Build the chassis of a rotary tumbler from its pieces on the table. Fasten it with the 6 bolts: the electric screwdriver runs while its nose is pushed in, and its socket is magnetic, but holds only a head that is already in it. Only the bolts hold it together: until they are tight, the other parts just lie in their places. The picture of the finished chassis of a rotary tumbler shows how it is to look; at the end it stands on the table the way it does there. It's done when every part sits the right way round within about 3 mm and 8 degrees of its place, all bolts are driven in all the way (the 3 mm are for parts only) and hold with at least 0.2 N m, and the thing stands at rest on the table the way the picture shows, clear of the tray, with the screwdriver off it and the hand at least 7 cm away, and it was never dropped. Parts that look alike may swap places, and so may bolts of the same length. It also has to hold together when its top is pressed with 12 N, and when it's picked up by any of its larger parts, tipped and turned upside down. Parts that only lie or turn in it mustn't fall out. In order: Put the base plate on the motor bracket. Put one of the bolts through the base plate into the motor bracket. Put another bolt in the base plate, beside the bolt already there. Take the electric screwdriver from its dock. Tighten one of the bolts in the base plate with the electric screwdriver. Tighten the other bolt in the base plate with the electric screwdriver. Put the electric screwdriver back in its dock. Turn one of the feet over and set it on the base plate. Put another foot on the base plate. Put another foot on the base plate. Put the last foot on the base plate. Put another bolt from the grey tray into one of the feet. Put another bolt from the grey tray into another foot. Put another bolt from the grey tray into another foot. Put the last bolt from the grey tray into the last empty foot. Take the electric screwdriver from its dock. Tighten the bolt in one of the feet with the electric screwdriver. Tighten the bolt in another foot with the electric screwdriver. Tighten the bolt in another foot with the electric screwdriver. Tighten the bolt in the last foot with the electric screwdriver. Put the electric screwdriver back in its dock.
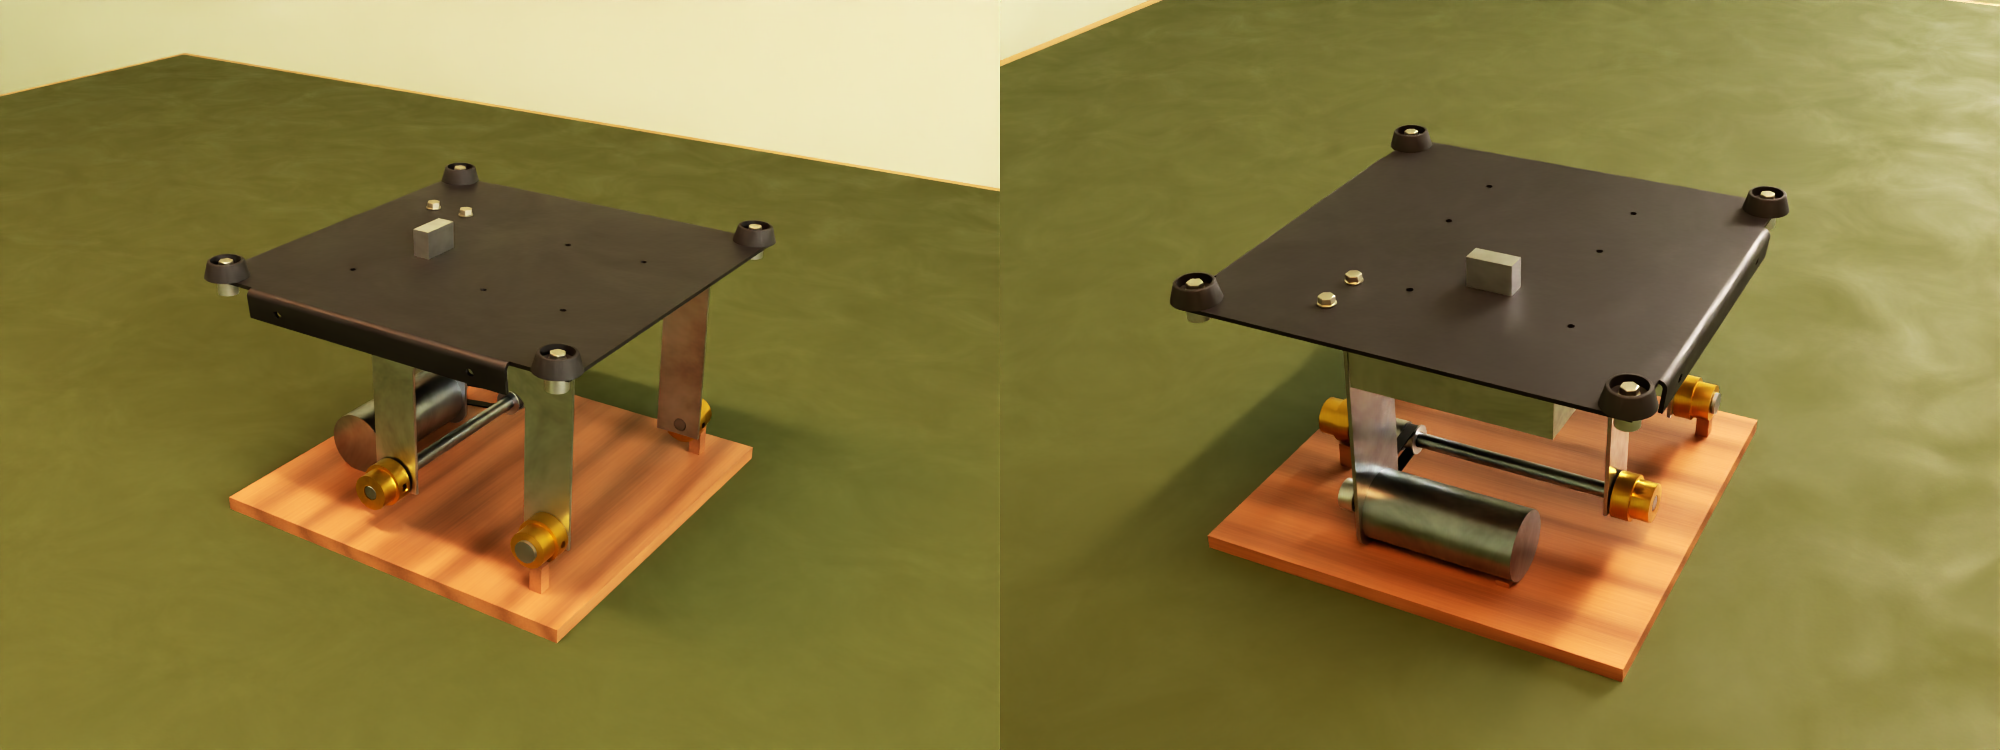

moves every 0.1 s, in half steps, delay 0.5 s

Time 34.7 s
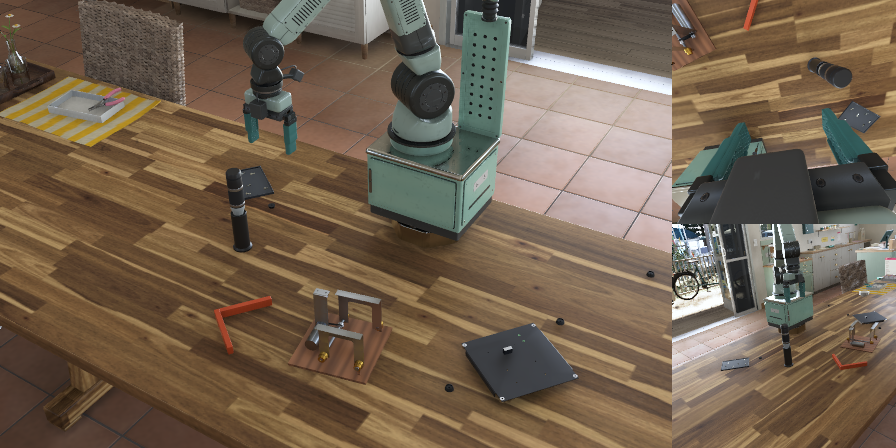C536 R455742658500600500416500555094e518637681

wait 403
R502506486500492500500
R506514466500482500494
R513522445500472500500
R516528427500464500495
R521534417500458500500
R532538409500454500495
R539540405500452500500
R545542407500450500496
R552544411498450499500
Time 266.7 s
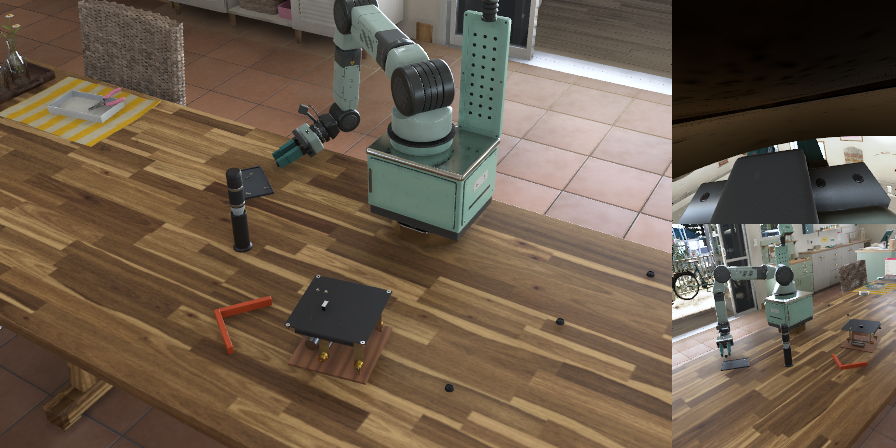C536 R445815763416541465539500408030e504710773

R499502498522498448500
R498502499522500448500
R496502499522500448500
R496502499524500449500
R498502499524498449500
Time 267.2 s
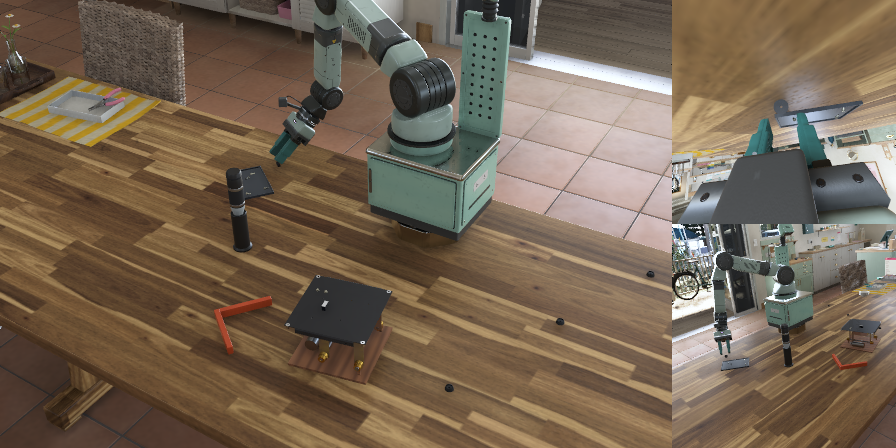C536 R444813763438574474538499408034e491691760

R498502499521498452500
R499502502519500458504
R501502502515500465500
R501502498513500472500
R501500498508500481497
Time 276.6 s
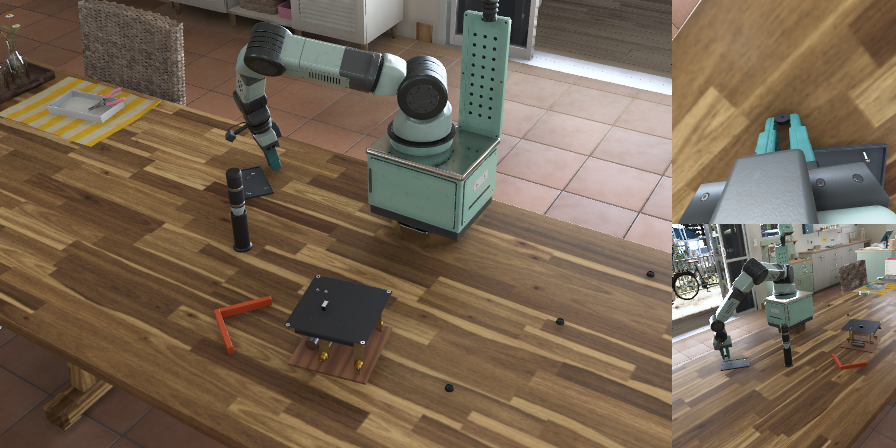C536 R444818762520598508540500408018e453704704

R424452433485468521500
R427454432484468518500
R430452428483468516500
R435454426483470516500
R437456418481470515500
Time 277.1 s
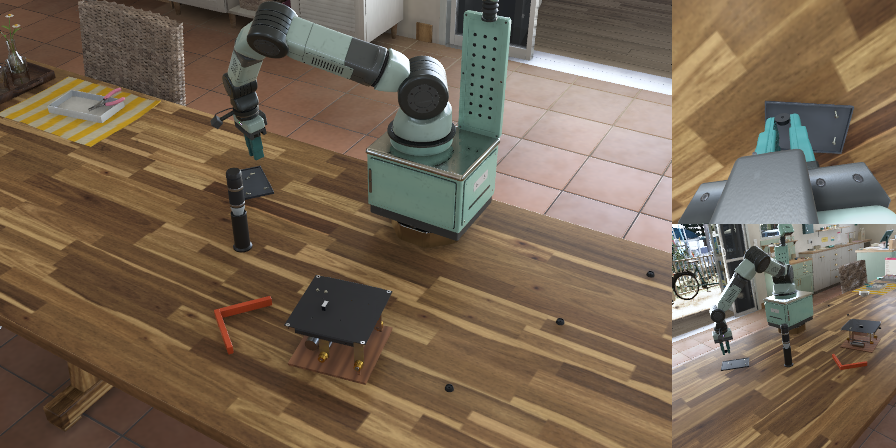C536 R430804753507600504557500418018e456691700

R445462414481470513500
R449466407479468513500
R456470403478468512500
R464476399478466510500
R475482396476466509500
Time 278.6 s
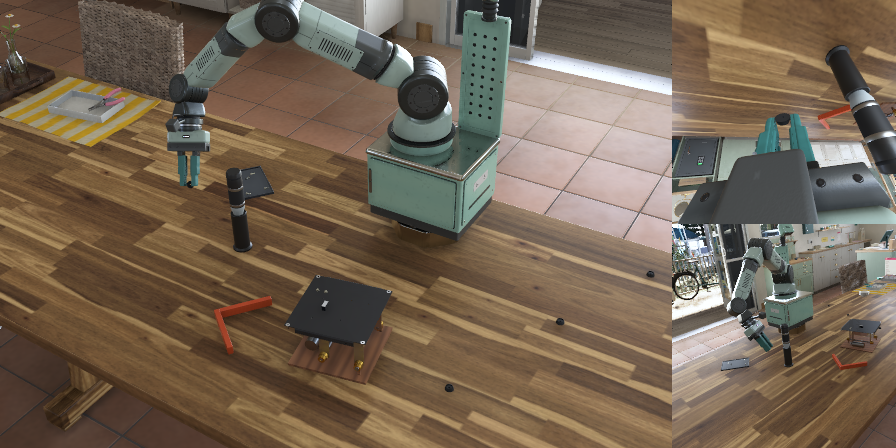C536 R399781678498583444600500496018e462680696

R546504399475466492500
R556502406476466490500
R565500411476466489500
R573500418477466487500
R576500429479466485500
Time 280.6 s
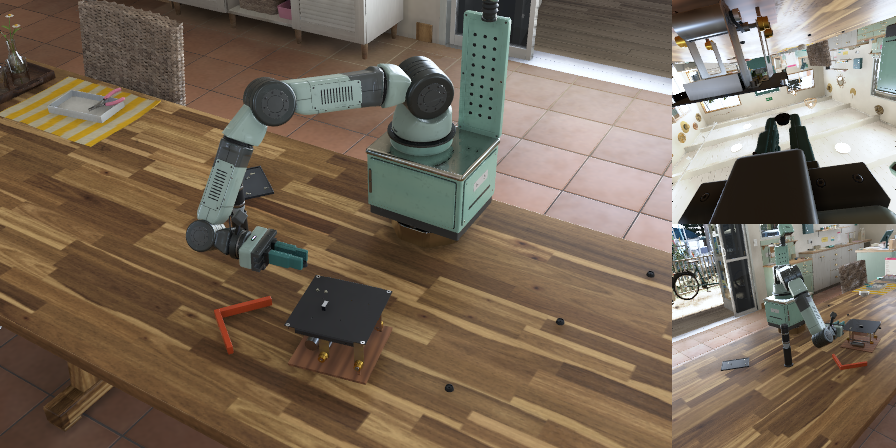C536 R474782603594505467533500594018e455715660

hold
hold
hold
hold
hold
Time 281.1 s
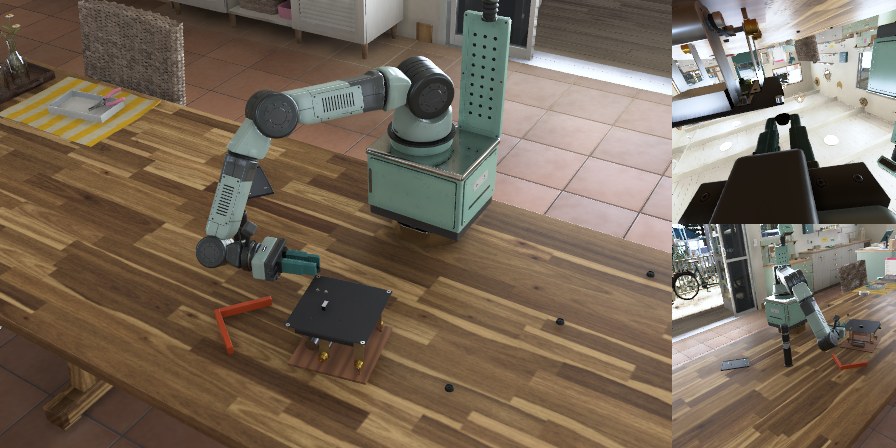C536 R479785603596500473527500596018e456721656

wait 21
R502504501
R503510503501500498500
R503516503499500498500
R502518501499500498500
R502516501
R500510500
R501506498
R501502498
hold
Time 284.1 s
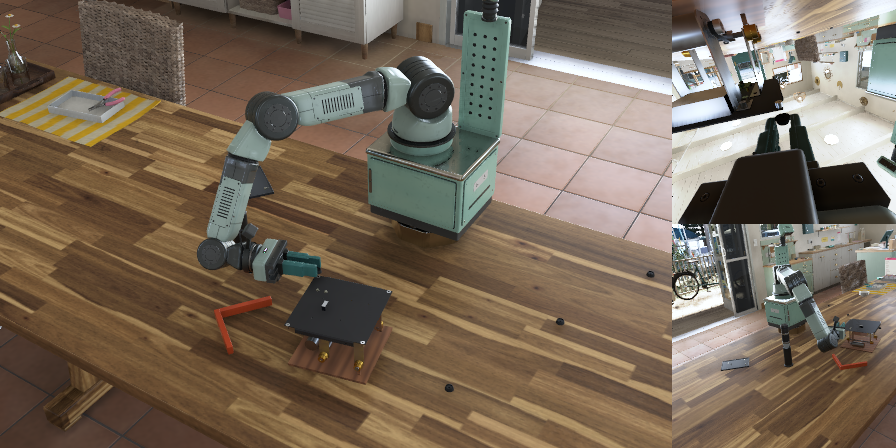C536 R479787603596499473527500596018e456723656

hold
hold
hold
R500500500500500500514
R500500500500500500510
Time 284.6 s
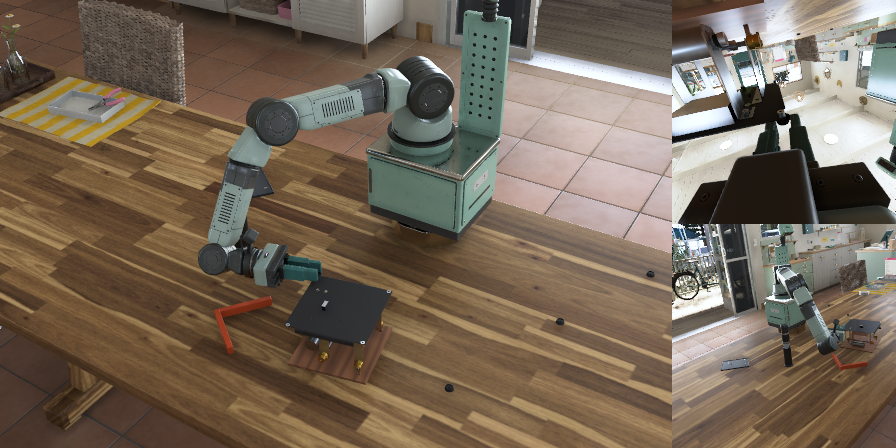C536 R480789603596499473527500596018e456725656

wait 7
R498492501
R496482501500500500505
R493476502
R491478503
R491486501
R496494501500500500505
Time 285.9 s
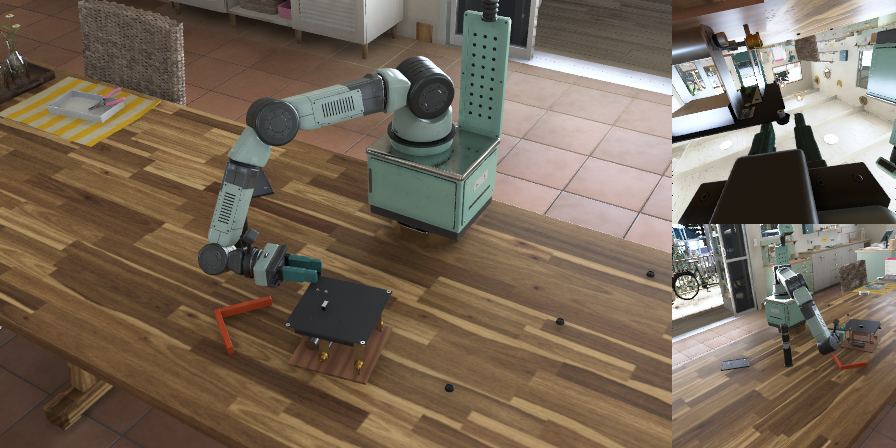C536 R480789603596499473527500596028e456725656

R500500500500500500497
R500500500
hold
hold
hold
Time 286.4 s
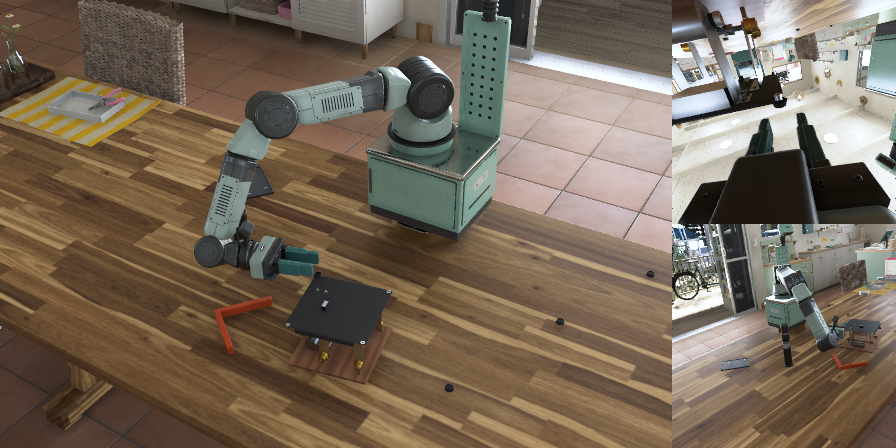C536 R478784604596499473527500596033e456722657

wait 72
R502498499
R514488494502498507500
R529480486504496516500
R547488475508494530500
R567498466509492538500
R584502463509490547500
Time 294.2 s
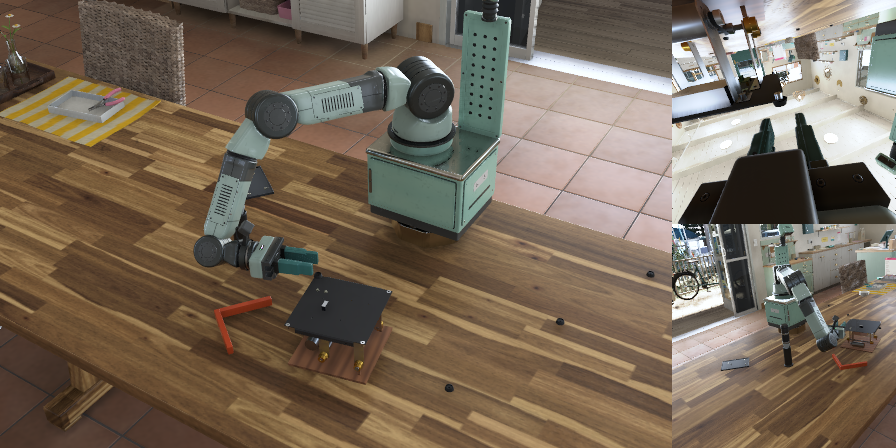C536 R478784604596499473527500596030e456721657

R593504463510490551500
R597502469510490555500
R596502475508490555500
R594502479507488552500
R593504482506486548500
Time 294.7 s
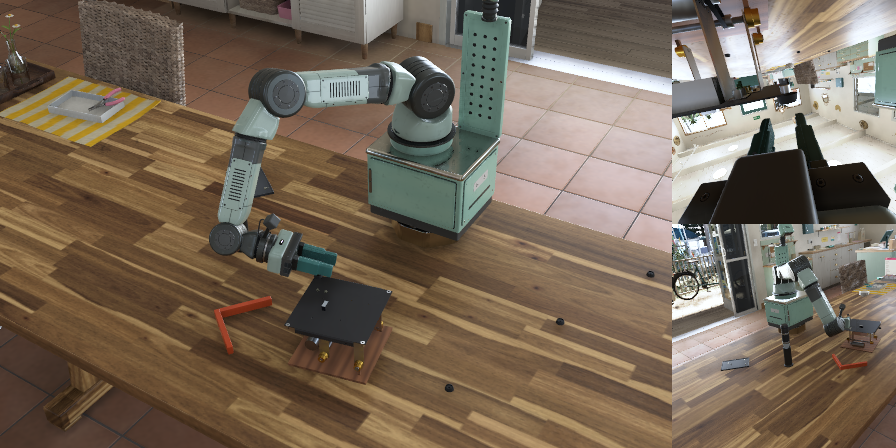C536 R490782597595523479522500598030e460706651

R596504486504484547500
R595504491502484542500
R595502498501482538500
R596500500500480534500
R601496504497476530500
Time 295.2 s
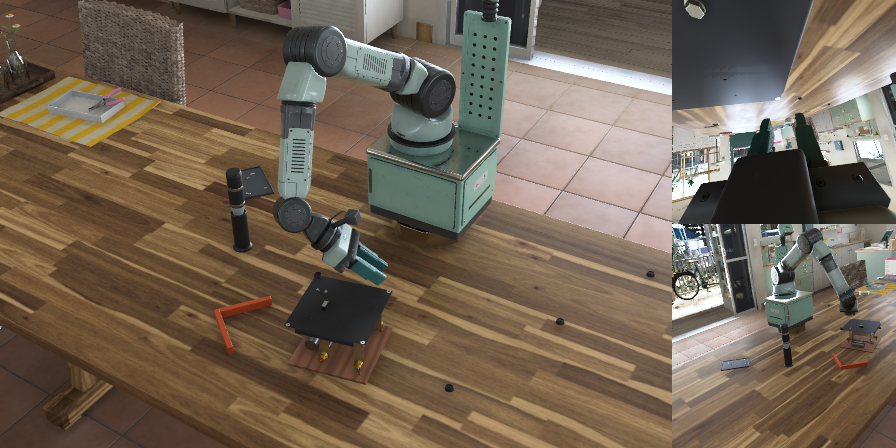C536 R516783590574566491511501599030e482678639

R598496507496474528504
R597498511496474526500
R602498516495472524500
R600498522495472522500
R594498527494472521500
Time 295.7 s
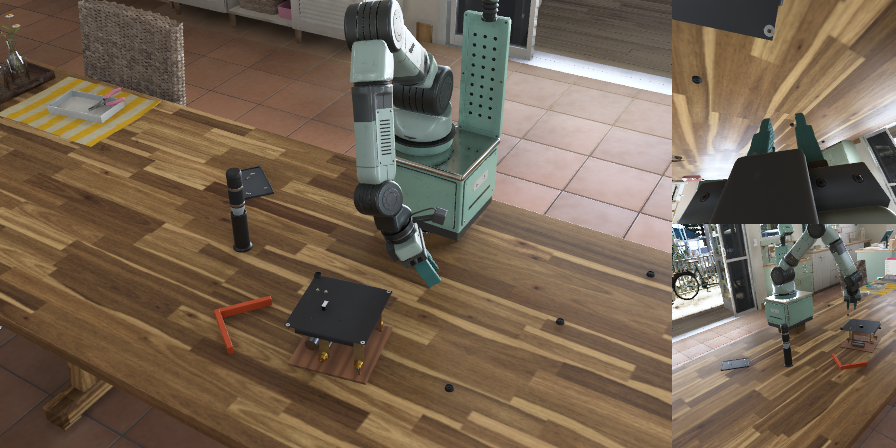C536 R543783588546589503494500600030e512663630

R597500532492470520500
R597502532492472519500
R598508530491474516503
R602512529491472516500
R600520528492472512496
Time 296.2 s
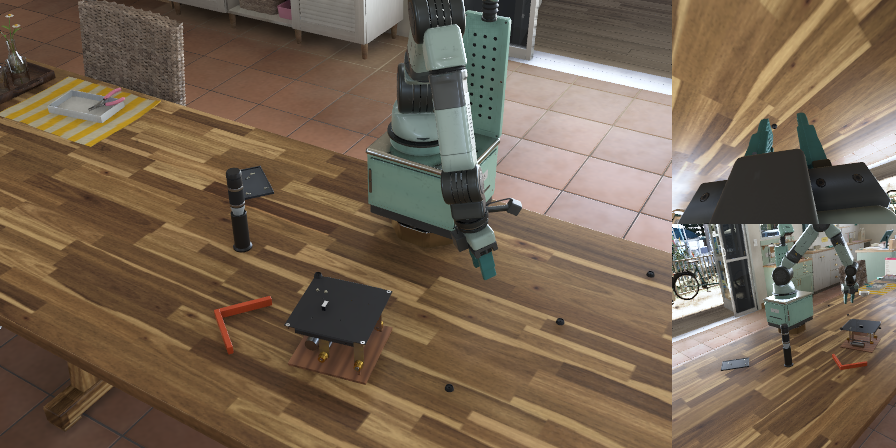C536 R570783592523597507468500595034e541657629

R598524528493474508500
R599528526494476506500
R596528521496478505500
R592530520497480503500
R595534523498480501500
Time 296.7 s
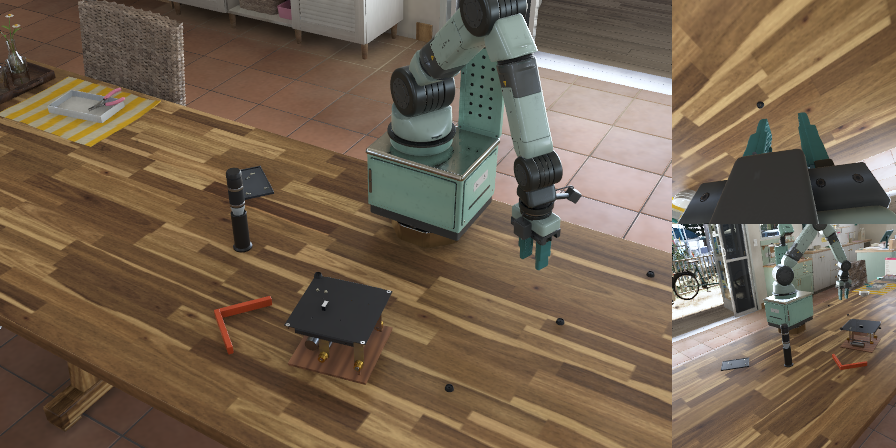C536 R596785600506600503444500583037e569657636

R595536525500480500500
R594536529501480498500
R594536533501482498500
R595536539500482500500
R595536544500482500500
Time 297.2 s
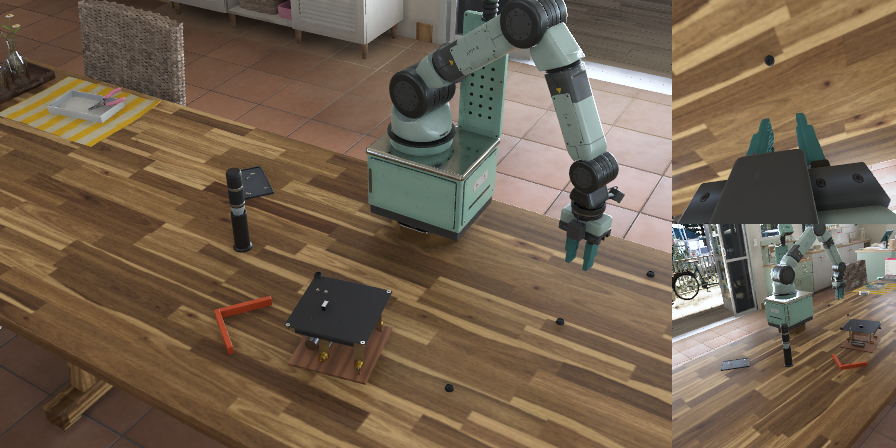C536 R623792607500600500428500569031e590665641

R592536547499482498500
R582534546499486498500
R569530542500488500500
R556528536500488500500
R540526527501490498500
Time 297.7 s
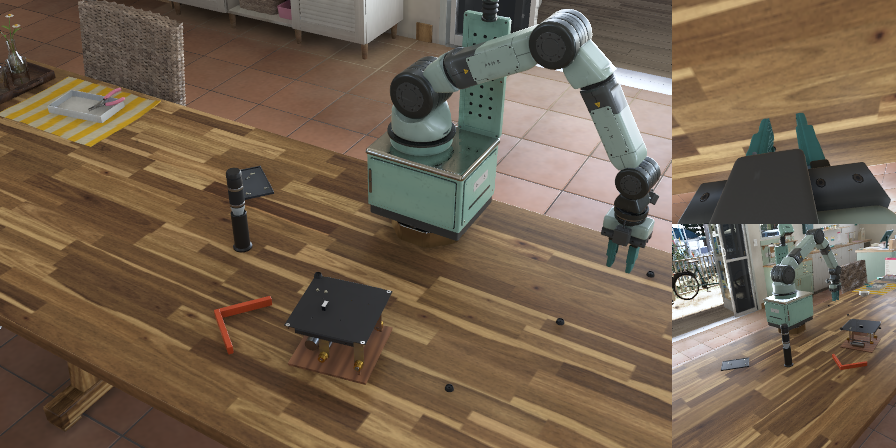C536 R648802616500600500417500555031e606679645

R521524515
R508520507
R503510503
R502502501
hold
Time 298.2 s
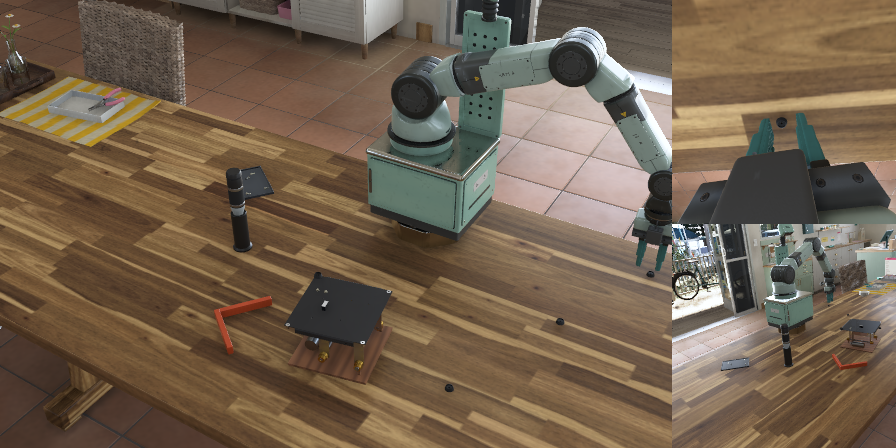C536 R668811627500600500410500544031e617692652

hold
hold
hold
hold
hold
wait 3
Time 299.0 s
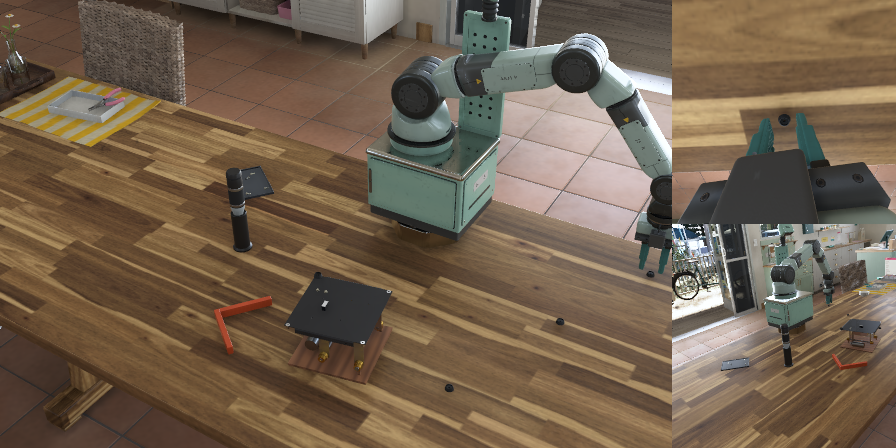C536 R670814628501600500410501543031e619696652

hold
R500506500499500502496
R502520501
R502528501500500500495
R500522500
R501516498
R501512498
R500508500
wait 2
R500500500500500500493
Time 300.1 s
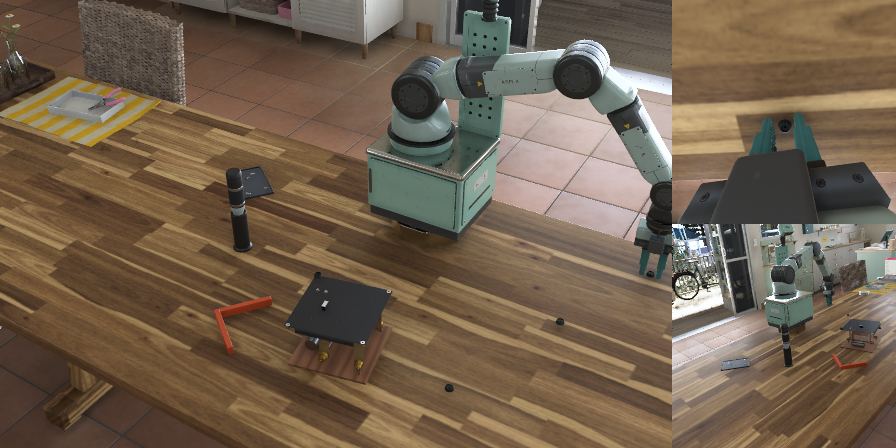C536 R670819628500600500410500543026e620699652

hold
hold
hold
R500500500500500500493
hold
hold
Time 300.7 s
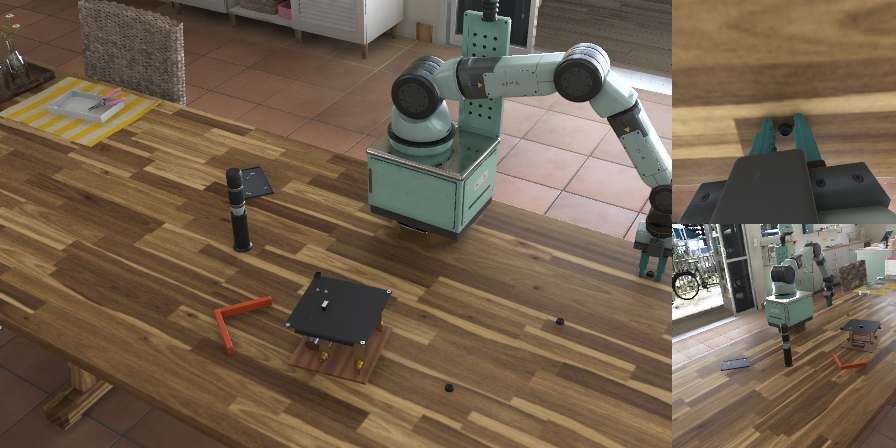C536 R670820628500600500410500543026e621701652

hold
R500500500500500500493
R500500500500500500504
hold
hold
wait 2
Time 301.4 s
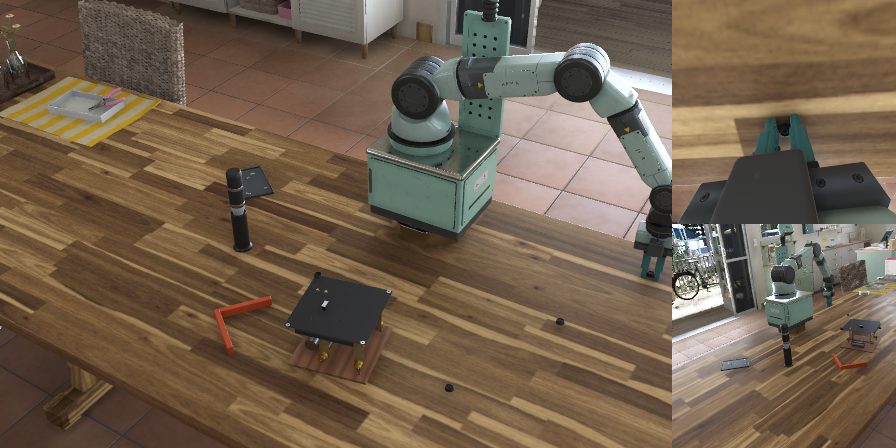C536 R670820628500600500410500543018e621701652

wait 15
R500498500
R497484497
R490466493
R470454481500502500500
R449452470500506500500
R429452457500508500500
R418454454500508500500
R412456454499508502500
R410456458499508502500
R407456461500510500500
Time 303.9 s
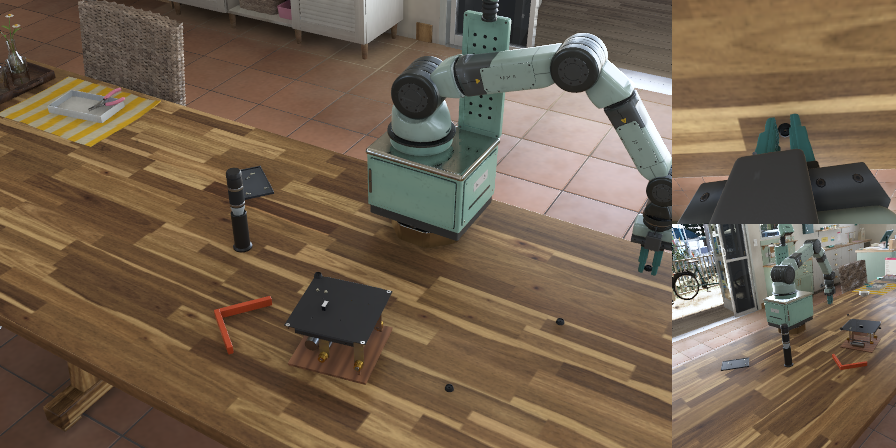C536 R665813625501600500410501544018e618695651

R405458463502510501500
R400462463501510502500
R402466466499510502500
R400470463500512500500
R402474464500512500500
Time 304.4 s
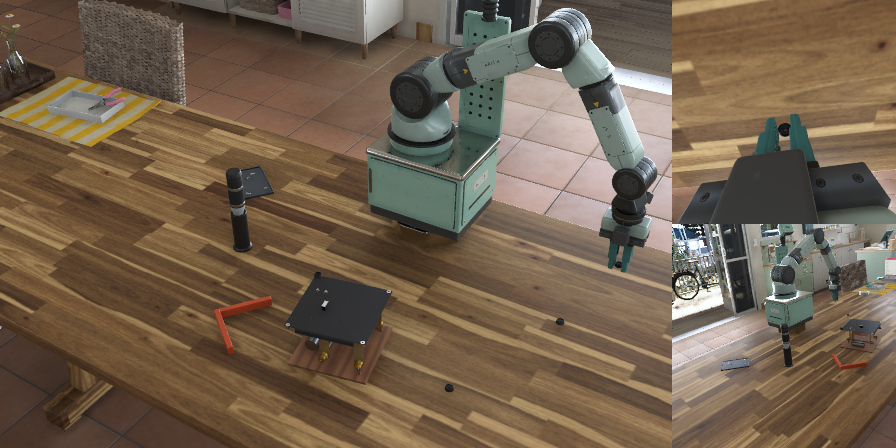C536 R642800614501600499414501551018e605678645

R404480466502512501500e436474478
R399484467501512502500
R397488467499512502500
R392492463500514500500
R394494463500514500500
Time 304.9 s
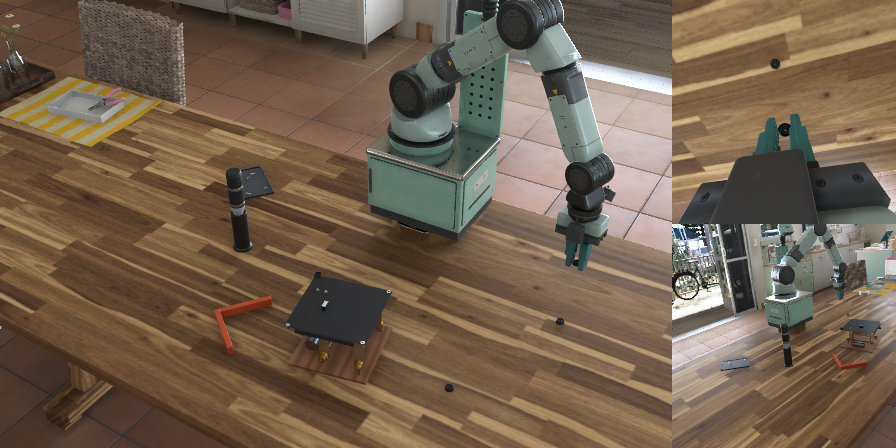C536 R615791604501600499420501560018e588665639

R395498466500514500500
R394498472500514500500
R393500480500514500500
R394498484499516502500
R397498487499514502500
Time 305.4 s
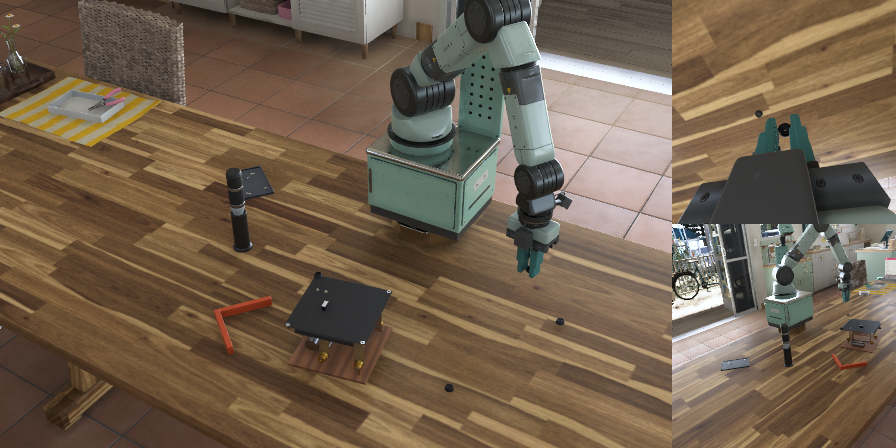C536 R588787594501600500428501569018e571660634

R395498487500514500500
R391498488500514500500
R386496488500514500500
R391494494500514500500
R400496499499514502500
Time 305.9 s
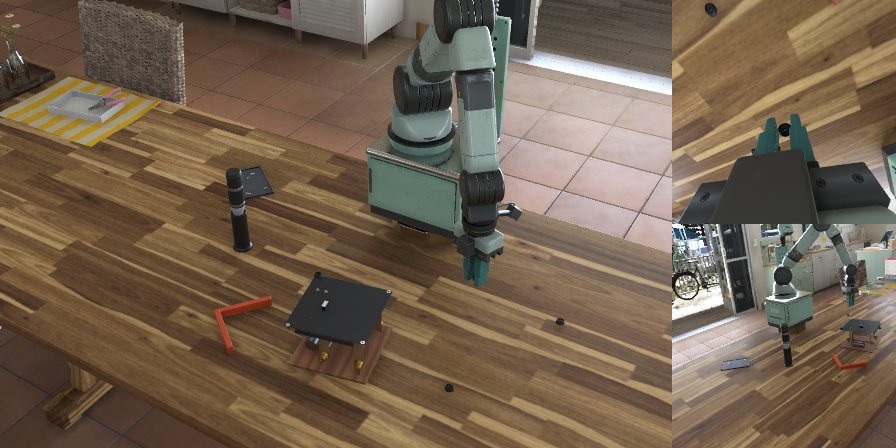C536 R559787588500600499438501578018e554658630

R412498500499512502500
R426502502500510500500
R442504505500508500500
R459510504
R477514501
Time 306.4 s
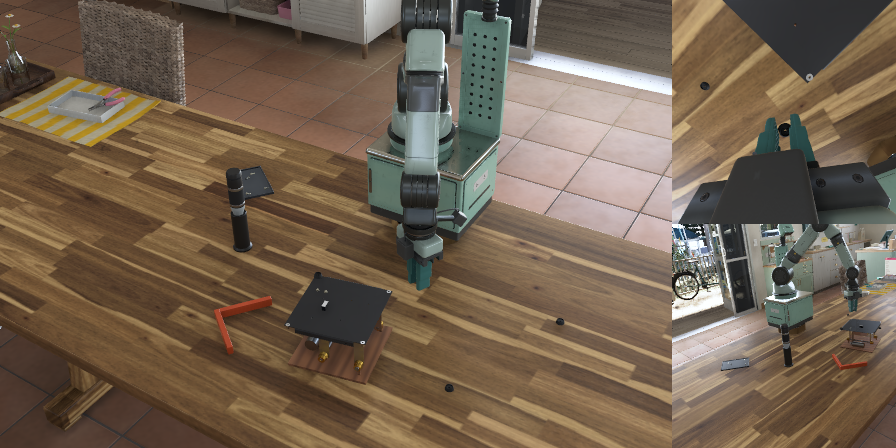C536 R529786586500600499449501586018e537658629

R492510500500502500500
hold
R500500500
hold
hold
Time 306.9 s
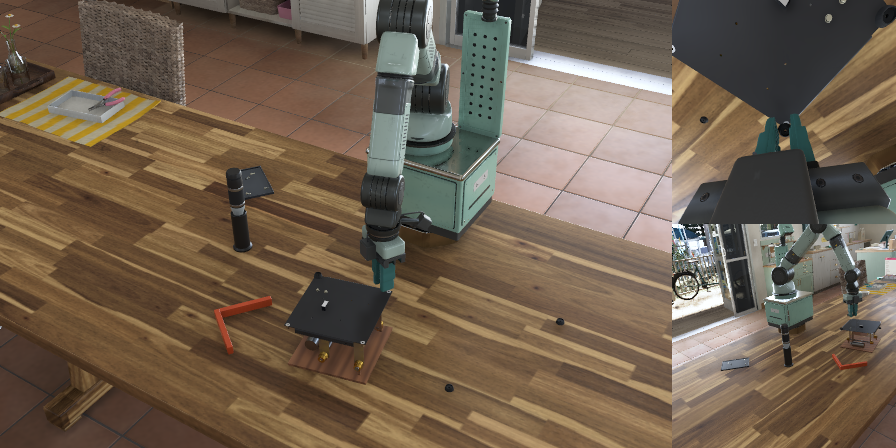C536 R513787587500600499455501589018e526659629

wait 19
R506506502
R511512505
R513516506
R509518505
R505516504
R502510501
R500506500
